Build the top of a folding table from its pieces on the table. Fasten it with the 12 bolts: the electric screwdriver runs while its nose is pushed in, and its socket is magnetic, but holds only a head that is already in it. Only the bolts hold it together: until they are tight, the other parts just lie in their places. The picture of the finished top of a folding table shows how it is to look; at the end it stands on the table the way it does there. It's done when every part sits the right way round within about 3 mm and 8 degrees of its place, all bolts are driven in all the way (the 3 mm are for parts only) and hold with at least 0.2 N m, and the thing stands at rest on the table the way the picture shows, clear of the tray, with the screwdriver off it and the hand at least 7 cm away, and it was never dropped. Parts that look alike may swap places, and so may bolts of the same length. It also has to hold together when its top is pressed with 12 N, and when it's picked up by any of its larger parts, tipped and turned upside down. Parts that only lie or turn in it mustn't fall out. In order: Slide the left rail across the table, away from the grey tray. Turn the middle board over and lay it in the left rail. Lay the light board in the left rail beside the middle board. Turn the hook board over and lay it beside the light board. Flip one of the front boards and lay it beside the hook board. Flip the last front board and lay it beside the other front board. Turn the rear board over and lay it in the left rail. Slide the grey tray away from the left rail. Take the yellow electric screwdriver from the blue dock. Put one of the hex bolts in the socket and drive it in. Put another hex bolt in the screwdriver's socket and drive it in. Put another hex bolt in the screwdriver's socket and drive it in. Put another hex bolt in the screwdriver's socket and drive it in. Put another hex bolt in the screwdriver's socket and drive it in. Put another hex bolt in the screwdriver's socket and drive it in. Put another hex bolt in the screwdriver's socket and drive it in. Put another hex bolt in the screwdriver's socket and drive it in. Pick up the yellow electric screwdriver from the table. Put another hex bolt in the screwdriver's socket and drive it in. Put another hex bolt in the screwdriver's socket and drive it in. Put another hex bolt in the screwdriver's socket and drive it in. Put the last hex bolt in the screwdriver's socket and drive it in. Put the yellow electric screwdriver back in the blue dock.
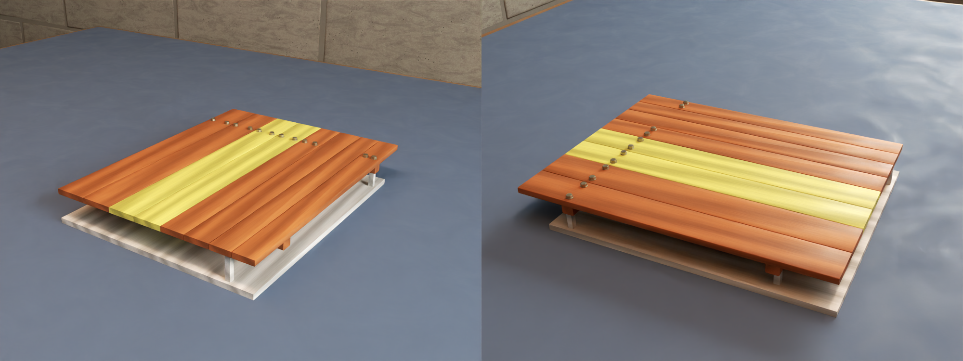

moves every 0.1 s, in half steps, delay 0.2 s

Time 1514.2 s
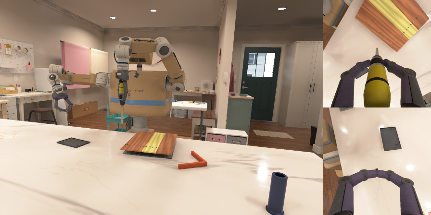C510 R350563554544584468444498417000t500493630i500505630e321512627 L445531504500600498552499415025t500521646i500479646e498461535

R510506467512482523500
R519514462512478523500e505458407
R530516452512470525500e514448395 Le494502504
R536518449510464525500e528444390
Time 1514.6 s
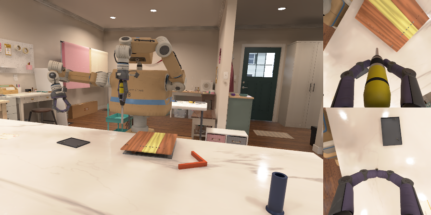C510 R348564550532592480451498413000t500493630i500505630e319505613 L445531504500600499552499414025t500521646i500479646e499461534

R538520449508462525500e538446393
R537518453506464522500e545450404
R529516464503472518500e543462427
R518510477501480512500
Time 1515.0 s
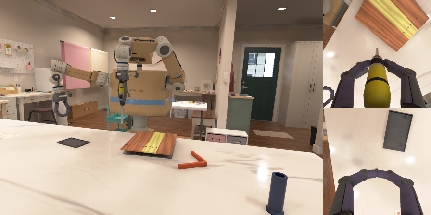C510 R353567540520598493472499404000t500493630i500505630e325494590 L445531503500600499552499414025t500521646i500479646e499461535

R511502491e514486479
hold
hold
hold
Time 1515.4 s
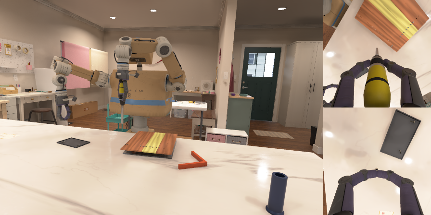C510 R358571533510600498491499400000t500493630i500505630e332488579 L445531504500600498552498414025t500521646i500479646e498461535

hold
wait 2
R502498500500498500500
R508500495500492500500
R517502489500482500500
